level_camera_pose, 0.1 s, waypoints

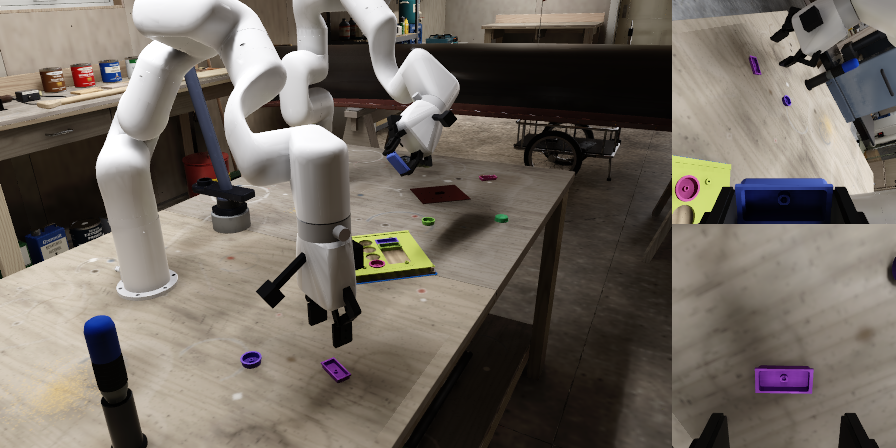R -28 455 687, 0 100 1, -54 0 84, 62. L 124 318 1094, -48 40 -78, -62 -79 -3, 52. Camera 555, -2 39 92, 100 4 0
R493614422500600501446500584062 L531580523452540422438421497052

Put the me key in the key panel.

R493614422501600501446499584062 L531582523454546424445418483044
